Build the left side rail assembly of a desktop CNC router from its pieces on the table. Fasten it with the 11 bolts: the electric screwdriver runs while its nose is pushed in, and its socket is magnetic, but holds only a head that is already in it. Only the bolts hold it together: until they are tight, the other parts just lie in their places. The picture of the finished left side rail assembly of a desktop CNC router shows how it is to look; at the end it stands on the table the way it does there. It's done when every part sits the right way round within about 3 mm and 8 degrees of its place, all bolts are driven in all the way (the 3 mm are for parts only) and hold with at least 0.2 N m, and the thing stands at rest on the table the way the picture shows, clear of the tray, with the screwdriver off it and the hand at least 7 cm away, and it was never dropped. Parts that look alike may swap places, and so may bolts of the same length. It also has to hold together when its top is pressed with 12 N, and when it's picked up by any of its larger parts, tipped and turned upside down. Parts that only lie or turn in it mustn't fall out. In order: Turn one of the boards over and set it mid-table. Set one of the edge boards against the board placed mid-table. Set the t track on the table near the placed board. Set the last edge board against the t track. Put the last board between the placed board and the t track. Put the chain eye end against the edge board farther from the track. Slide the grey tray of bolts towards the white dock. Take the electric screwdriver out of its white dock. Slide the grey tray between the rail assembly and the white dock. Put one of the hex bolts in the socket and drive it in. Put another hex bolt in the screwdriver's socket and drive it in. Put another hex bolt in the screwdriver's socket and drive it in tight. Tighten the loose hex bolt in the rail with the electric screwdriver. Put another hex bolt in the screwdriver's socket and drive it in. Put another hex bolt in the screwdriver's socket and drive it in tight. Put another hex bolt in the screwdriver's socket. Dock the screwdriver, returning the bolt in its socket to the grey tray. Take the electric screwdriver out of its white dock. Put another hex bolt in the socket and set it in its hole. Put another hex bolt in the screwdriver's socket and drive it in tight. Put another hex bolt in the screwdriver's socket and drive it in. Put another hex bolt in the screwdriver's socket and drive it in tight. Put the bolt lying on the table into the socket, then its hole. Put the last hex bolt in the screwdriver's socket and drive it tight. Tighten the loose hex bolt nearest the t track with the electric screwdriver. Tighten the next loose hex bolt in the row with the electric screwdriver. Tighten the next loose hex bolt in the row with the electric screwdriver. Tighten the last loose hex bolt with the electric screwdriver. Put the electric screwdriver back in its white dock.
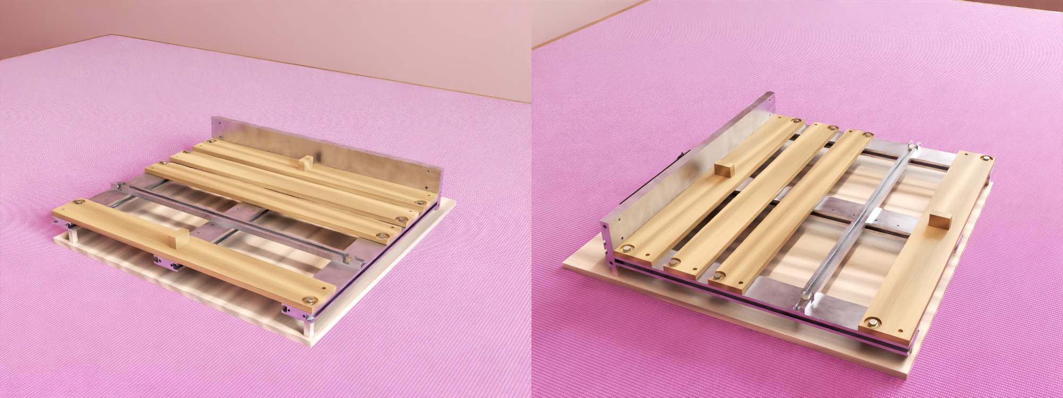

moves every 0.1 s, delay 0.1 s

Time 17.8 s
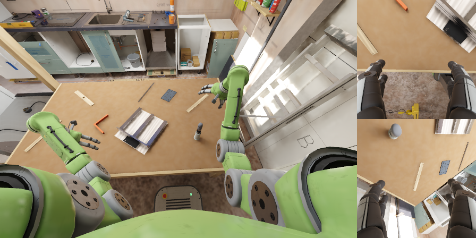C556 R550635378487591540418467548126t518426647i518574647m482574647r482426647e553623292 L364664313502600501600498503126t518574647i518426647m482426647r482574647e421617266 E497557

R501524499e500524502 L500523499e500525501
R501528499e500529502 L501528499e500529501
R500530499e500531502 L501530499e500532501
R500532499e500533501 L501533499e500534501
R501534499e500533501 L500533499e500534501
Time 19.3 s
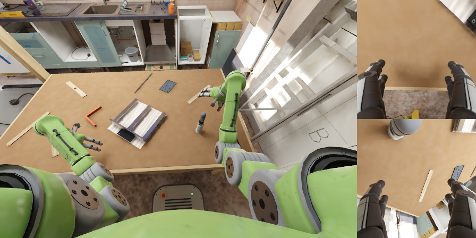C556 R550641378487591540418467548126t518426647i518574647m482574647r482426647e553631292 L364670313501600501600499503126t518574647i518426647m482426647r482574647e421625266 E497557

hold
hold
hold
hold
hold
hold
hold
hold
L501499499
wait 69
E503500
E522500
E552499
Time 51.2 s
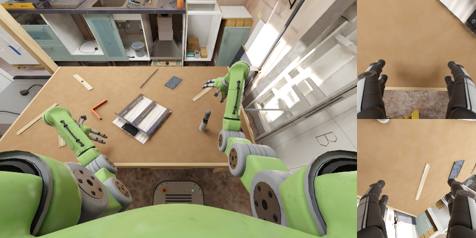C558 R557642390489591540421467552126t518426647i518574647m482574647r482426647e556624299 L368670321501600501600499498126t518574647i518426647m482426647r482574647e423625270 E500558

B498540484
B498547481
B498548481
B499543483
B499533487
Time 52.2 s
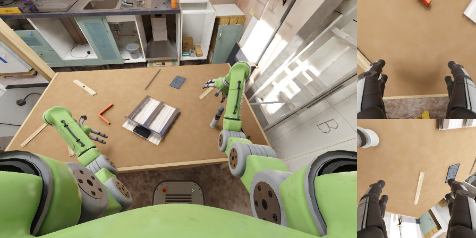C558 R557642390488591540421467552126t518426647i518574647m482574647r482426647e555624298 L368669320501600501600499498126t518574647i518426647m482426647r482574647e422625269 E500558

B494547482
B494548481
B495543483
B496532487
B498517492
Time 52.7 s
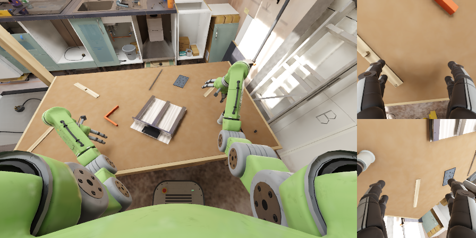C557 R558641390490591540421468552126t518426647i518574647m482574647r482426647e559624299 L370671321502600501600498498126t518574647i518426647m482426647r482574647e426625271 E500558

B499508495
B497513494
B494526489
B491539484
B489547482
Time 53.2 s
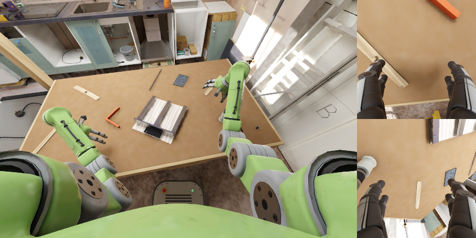C558 R556643390488591540421467552126t518426647i518574647m482574647r482426647e552624298 L366669320500600501600500498126t518574647i518426647m482426647r482574647e419625269 E500558

B489548482
B491542483
B494530487
B497515493
B498508496
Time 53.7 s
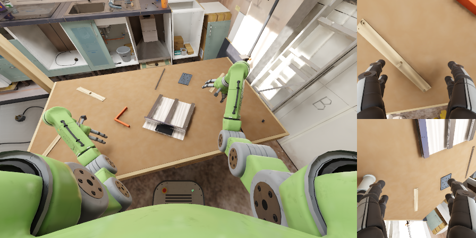C557 R559641391490591540421468552126t518426647i518574647m482574647r482426647e560624300 L370671321502600501600498498126t518574647i518426647m482426647r482574647e427625271 E500558

B495514493
B491528487
B487540482
B485547480
B486548480
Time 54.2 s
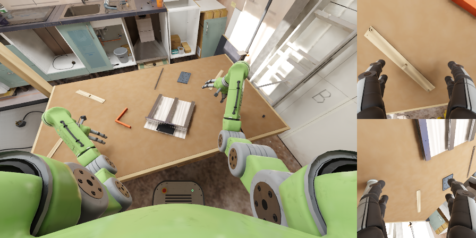C558 R556642389488591540421467552126t518426647i518574647m482574647r482426647e552624298 L366669320501600501600499498126t518574647i518426647m482426647r482574647e420625269 E500558

B488541482
B491529487
B496514493
B504505498
B516505500
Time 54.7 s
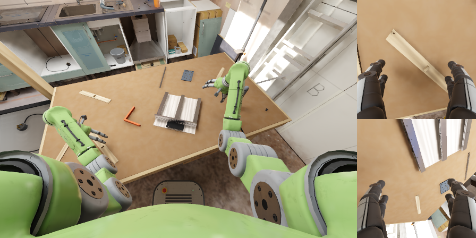C557 R559641391489591540421468552126t518426647i518574647m482574647r482426647e559624299 L370671321502600501600498498126t518574647i518426647m482426647r482574647e426625271 E500558

B527509501
B533512500
B530511500
B520508500
hold
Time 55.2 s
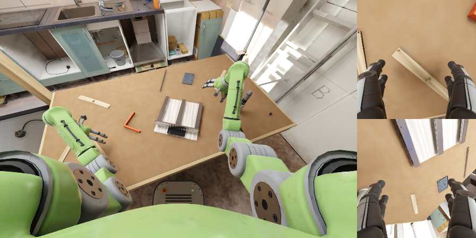C558 R557642390489591540421468552126t518426647i518574647m482574647r482426647e557624298 L368671320502600501600498498126t518574647i518426647m482426647r482574647e424625269 E500558

hold
hold
hold
hold
hold
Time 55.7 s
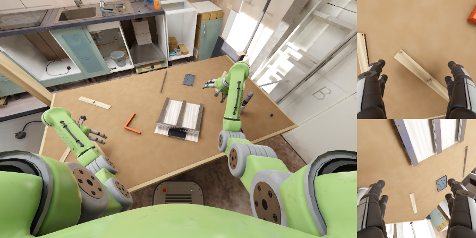C557 R557641391489591541421467552126t518426647i518574647m482574647r482426647e555624301 L368669321501600502600499498126t518574647i518426647m482426647r482574647e422625272 E500558

hold
hold
hold
hold
hold
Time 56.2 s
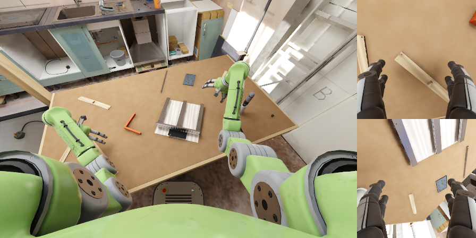C558 R557642390489591540421468552126t518426647i518574647m482574647r482426647e556624298 L368670320502600501600498498126t518574647i518426647m482426647r482574647e423625270 E500558

hold
hold
hold
hold
hold
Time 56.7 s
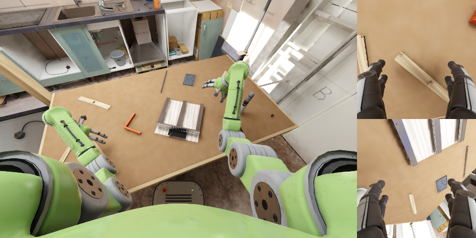C558 R557642390489591540421468552126t518426647i518574647m482574647r482426647e556624298 L368670320502600501600498498126t518574647i518426647m482426647r482574647e423625270 E500558

hold
hold
hold
hold
hold
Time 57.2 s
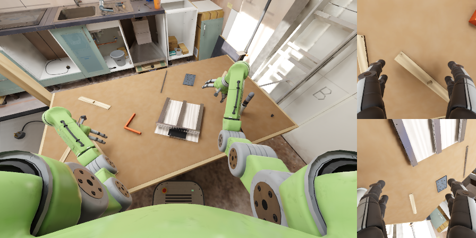C558 R557642390489591540421468552126t518426647i518574647m482574647r482426647e556624299 L368670321502600501600498498126t518574647i518426647m482426647r482574647e423625270 E500558

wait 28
Lt500499500i500501500m500501500r500499500
L497500498t500494500i500506500m500506500r500494500
L491501495501501500500t500488500i500512500m500512500r500488500
L479502490503501500500t500489500i500512500m500512500r500488500
L467503485504502500500t500491500i500511500m500511500r500489500
L459503481505503500500t500494500i500511500m500511500r500489500
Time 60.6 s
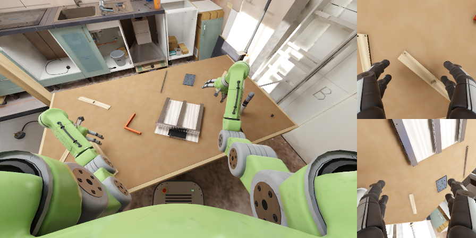C558 R557642390489591540421467552126t518426647i518574647m482574647r482426647e556624299 L363671319502600503600498497110t518563647i518437647m482437647r482563647e421625269 E500558

L456504480505503500500t500495500i500511500m500511500r500489500
L454505479505503500500t500495500i500511500m500511500r500489500
L455506478506503500500t500493499i500511497m500511497r500489497
L456505479506503501500t500492500i500511493m500511493r500489493
L456502481505503501500t500491500i500512487m500512487r500488487
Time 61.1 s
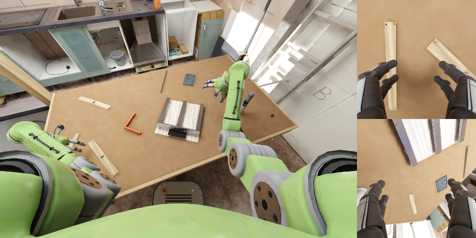C558 R557642390489591540421467552126t518426647i518574647m482574647r482426647e556624299 L339674309504599512600497491084t518553647i518453646m482453646r482547646e407621267 E500558

L463501484504502501500t500491497i500512486m500512486r500488486
L474501488503502501500t500491494i500509491m500509491r500491491
L486502493t500491490i500504496m500504496r500496496
L495504497t500490487i500502499m500502499r500498499
L500505498t500489493i500505498m500505498r500495498
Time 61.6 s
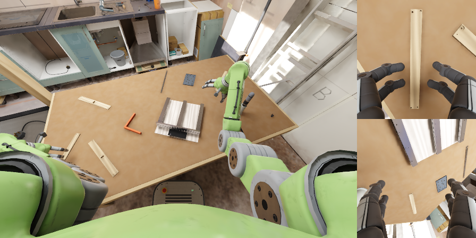C558 R557641390489591540421468552126t518426647i518574647m482574647r482426647e557624299 L322676302505598518599497487053t518539641i518470631m482470631r482530631e394614266 E500558

L501505499t500489500i500515494m500515494r500485494
L501503500t500485500i500525488m500525488r500475488
Lt500482492i500526485m500526485r500474485
Lt500507497i500488505m500488505r500512505
Lt500512499
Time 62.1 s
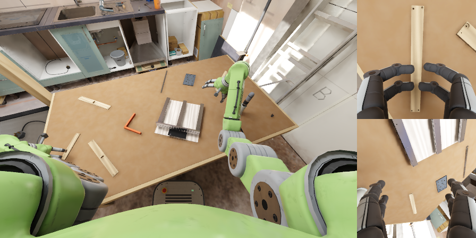C558 R557642390489591540421468552126t518426647i518574647m482574647r482426647e556624299 L322679302504598518599498487009t518517632i518493620m482493620r482507620e393615266 E500558

Lt500512501
hold
hold
L501499499
hold
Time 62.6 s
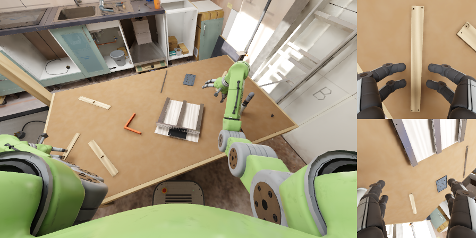C558 R557642390489591540421468552126t518426647i518574647m482574647r482426647e556624299 L322679302504598518599498487040t518528631i518472630m482472630r482528630e394615266 E500558

hold
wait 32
L501501499
L502503499
L502507500
L501511502
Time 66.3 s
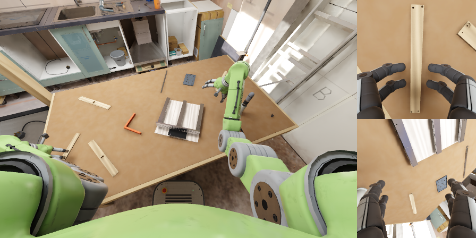C558 R557642390489591540421468552126t518426647i518574647m482574647r482426647e556624299 L322680302504598518599498487041t518528631i518472630m482472630r482528630e394615266 E500558

L501514503
L501515502
L501513501
L501511501
L501509500
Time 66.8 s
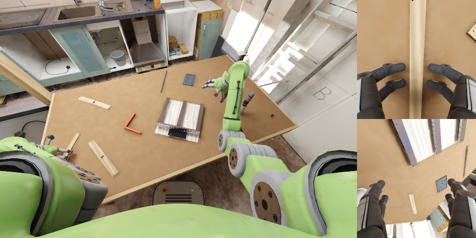C558 R557642390489591540421468552126t518426647i518574647m482574647r482426647e556624299 L322688303505598518599498487041t518528631i518472630m482472630r482528630e393615267 E500558

L501505500
L502502500
hold
Lm500499501
Lr500501501
hold
Lm500499501
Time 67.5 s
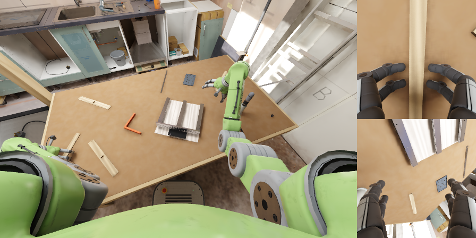C558 R557642390489591540421468552126t518426647i518574647m482574647r482426647e556624299 L322690304504598518599498487041t518528631i518472630m482472630r482528630e392615267 E500558

hold
Lr500502501
hold
hold
Lm500498501
hold
Lm500498502
Lr500503501
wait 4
L501500500t500495500i500505500m500504500r500496500
Lm500505500r500495500
Li500505500m500505500
Lt500498500i500505500m500505500r500495500
Li500505500m500505500r500495500
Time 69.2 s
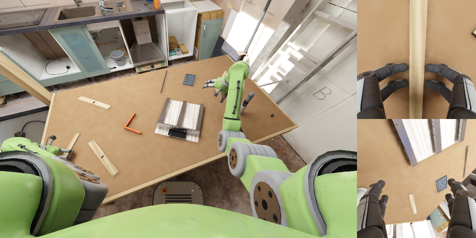C558 R557642390489591540421468552126t518426647i518574647m482574647r482426647e556624299 L322690304504598518599498487031t518524631i518477630m482476630r482525630e392615267 E500558

Lt500498500i500505500m500505500r500495500
Lt500497500i500505500m500505500r500495500
Lt500497500i500505500m500500501r500495500
Lt500496500i500505500m500499500r500501500
Lt500496500i500505500r500501500
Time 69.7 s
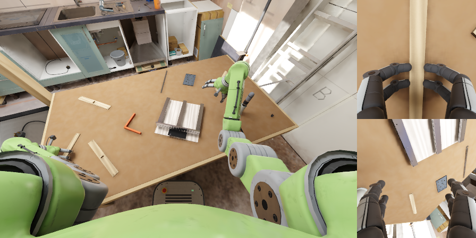C558 R557642390489591540421468552126t518426647i518574647m482574647r482426647e556624299 L322690304504598518599498487020t518520631i518484630m482480631r482521631e392615267 E500558

Lt500496500i500505500
Lt500496500i500505500
Lt500497500i500505500
Lt500497500i500505500
Lt500497500i500505500
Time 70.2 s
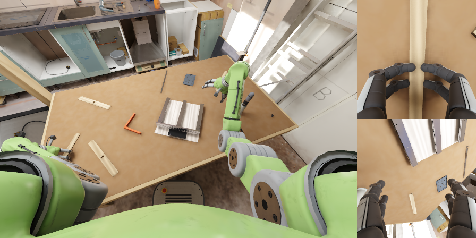C558 R557642390489591540421468552126t518426647i518574647m482574647r482426647e556624299 L322690304504598518599498487007t518514631i518491630m482479630r482522630e392615267 E500558

Lt500497500i500504500
Lt500497500
Lt500497499
Lt500497499
Lt500497500
Lt500497500
Lt500497500
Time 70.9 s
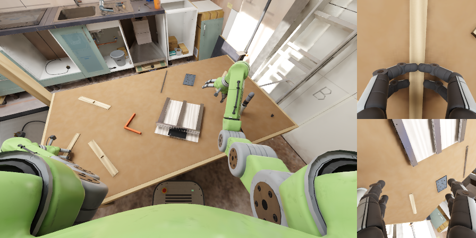C558 R557642390489591540421468552126t518426647i518574647m482574647r482426647e556624299 L322690304504598518599498487000t518509631i518495631m482479630r482522630e392615267 E500558

Lt500497499
Lt500496499
Lt500501499i500502499m500501500r500499500
Lt500499498i500506497m500504499r500495499
Lt500498497i500507496m500505498r500494498
Lt500497498r500495498
Li500505497
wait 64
Rt500503500i500497500m500497500r500503500 L501499499
Rt500509500i500491500m500491500r500509500 L501498499
Rt500512500i500488500m500488500r500512500 L501495499
Rt500510500i500489500m500489500r500511500 L501492499
Rt500507500i500489500m500489500r500511500 L502488499t500497498m500505498r500495498
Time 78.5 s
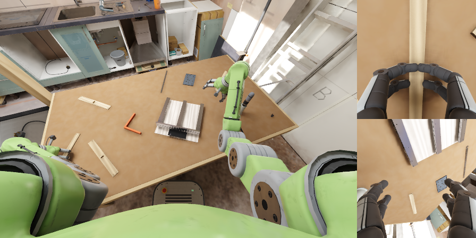C558 R557642390489591540421468552115t518435647i518565647m482565647r482435647e556624299 L322689304504598518599498487000t518508630i518496630m482480630r482520630e393615267 E500558

Rt500506500i500489500m500489500r500511500 L502485499501500501500t500496498i500506496m500506498r500494498
Rt500505500i500489500m500489500r500511500 L502483502501502502500t500496497i500507495m500507497r500493497
Rt500506500i500489500m500489500r500511500 L505481510501505502500t500495497i500508495m500508497
Rt500507500i500489496m500489496r500511496 L509479518501509504500r500492497
Rt500508500i500489491m500489491r500511491 L513476527502513507500t500495497i500509495m500509496r500491496e513508509
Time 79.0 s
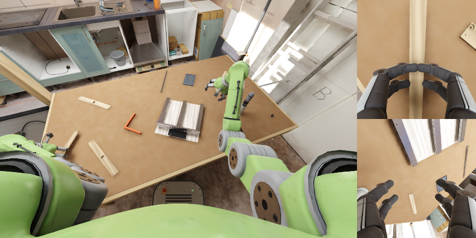C558 R557641390489591540421468552088t518445647i518549647m482549647r482451647e556624299 L323682306503598519599501484000t518508630i518496630m482480630r482520630e395616267 E500558

Rt500509499i500488485m500488485r500512485 L517475534503517508500i500509495
Rt500509495i500489487m500489487r500511487 L519473537503518508500i500509495
Rt500509492i500496493m500496493r500504493 L521471538504518508500i500509494
Rt500509489i500496497m500496497r500504497 L521471537504519508500
Rt500512488 L521472536505519508500
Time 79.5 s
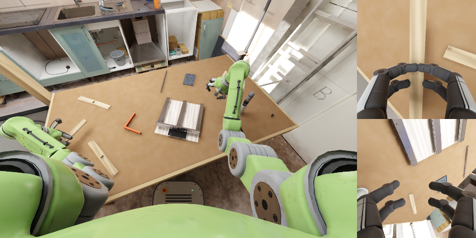C558 R557641390489591540421468552055t518459642i518531631m482531631r482469631e556624299 L331667324494597524588516456000t518508630i518496630m482480630r482520630e403619272 E500558

Rt500509497i500495498m500495498r500505498 L520472537506519507500
Rt500509500i500485494m500485494r500515494 L520473537506518507500
Rt500515497i500475488m500475488r500525488 L520472537507518507500
Rt500519490i500474486m500474486r500526486 L521473536508519506500
Rt500500496i500508505m500508505r500492505 L522474534508519505500
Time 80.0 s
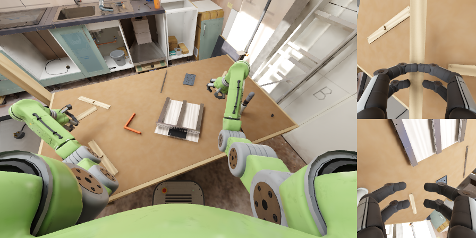C558 R557641390489591540421468552024t518476634i518517625m482517625r482483625e556624299 L342653346491592537564534431000t518508630i518497630m482480630r482520630e408618277 E500558

Rt500488500i500521510m500521510r500479510 L524477532508518505500m500509496
L529483527509518505500
Rt500492501 L537489522509519504500e512512501
Re500498500 L545495516509519503500
Rt500499500 L550499513509518503500e521517492
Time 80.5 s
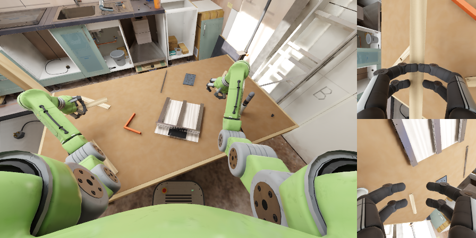C558 R557640390489591540421467552039t518472630i518527630m482527630r482473630e556624299 L357642363498585553534550420000t518508630i518497630m482480630r482520630e412619280 E500558

Re500496499 L552499512510518502500
L552501511510519501500e518516493
L549498511510519501500
L548501510509519500500
L546500511510519499500
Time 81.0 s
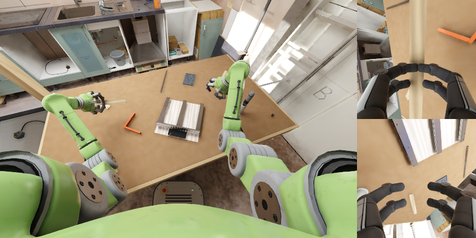C558 R557640390489591540421467552041t518471630i518528630m482528630r482472630e556624299 L384641371515575564504565424000t518508630i518497630m482481630r482520630e423627276 E500558

L546502510510519498500
L547501510510519497500
R500500498t500498500i500503500m500503500r500497500 L547500510510519497500
R497500496500498503500t500494505i500509507m500509507r500491507 L547501511509519497500
R492501494500495507500t500497504i500500501m500500501r500500501 L548501512509519496500
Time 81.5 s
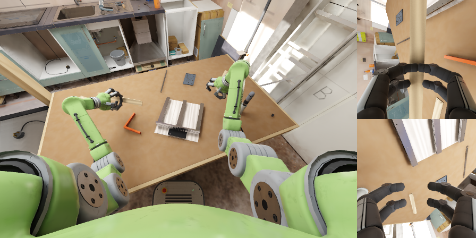C558 R557640390489591540421468552042t518471630i518529630m482529630r482471630e556624299 L410642378540562567481578440000t518508630i518497630m482481630r482520630e429630274 E500558

R486502490501492513500t500502499i500497499m500497499r500503499 L550501512509519495500
R481502486501489518500i500495496m500495496r500505496 L550501510509519495500
R477504483502486522500e509504486 L550501508508519494500
R475505482502485524500t500501499 L548500504508519493500e504497513
R474507481502485525500 L544500494508519493500
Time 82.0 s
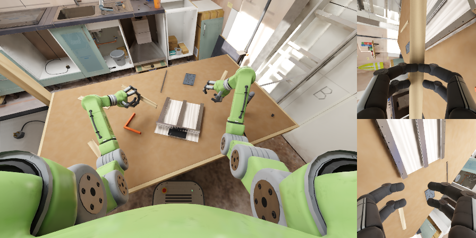C558 R547643384460584537424447538042t518471631i518529631m482529631r482471631e559627294 L437643384567547557470588462000t518508630i518497630m482481630r482520630e432630279 E500558

R472508481503485525500 L540503484507518493500
R471506483504486525500 L538502478506518492500
R470506483503486525500 L537505473505519492500
R470505483503486525500 L537505472505519492500
R470506482504487525500 L538504472504519491500
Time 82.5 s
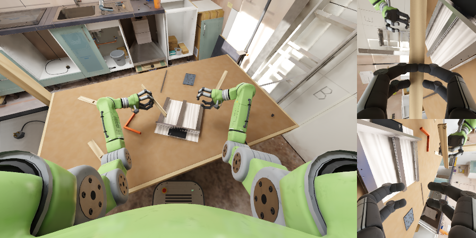C558 R530645375420554524448416517042t518471630i518529631m482529631r482471631e561631288 L460643376588531535473595484000t518508630i518497630m482481630r482520630e435631280 E500558

R472507482504488525500 L539504471504519491500
R473508482504488525500 L540504469503519491500
R473506485504490521500 L539504467502519491500
R472505487503493516500 L538504467502519490500
R474502491502496510500 L536505470501518491500
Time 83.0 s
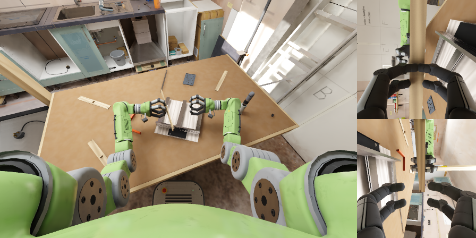C558 R514648366401512506488401502042t518471630i518529631m482529631r482471631e558631287 L482645360599514505486599498000t518508630i518497630m482481630r482520630e440633279 E500558

R477501495501498505500 L532506475501516492500
R483500498 L523504482501512494500
R490500499 L514501488500507497500
R496499499 L507499494500503499500
hold
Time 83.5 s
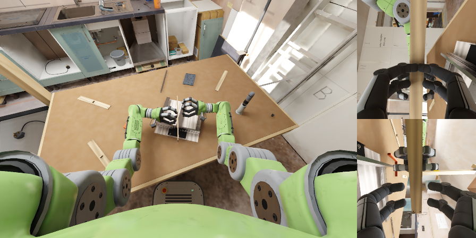C558 R503649364400502502498400500042t518471630i518529631m482529631r482471631e555631288 L497647348598502481499600501000t518508630i518497630m482481630r482520630e445633282 E500558

hold
hold
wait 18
R499499498
R497499497500499500500
R494500497
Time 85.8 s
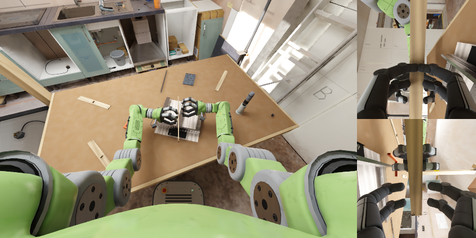C558 R502648364400503502497400500042t518471630i518529631m482529631r482471631e555632287 L498647348598501480499600501000t518508630i518497630m482481630r482520630e445633282 E500558

R491500498500500499500
R490500497500500499500
R490500497
R492500498
R495499499500500499500
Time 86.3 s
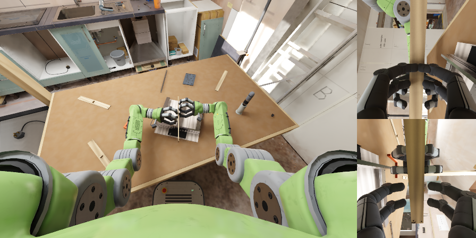C558 R498649363400503502497400500042t518471630i518529631m482529631r482471631e553632287 L498647348598501480499600501000t518508630i518497630m482481630r482520630e445633282 E500558

R497500499
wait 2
Rt500501500i500499500m500499500r500501500
Rt500505500i500495500m500495500r500505500
hold
Rt500504500i500495500m500495500r500505500
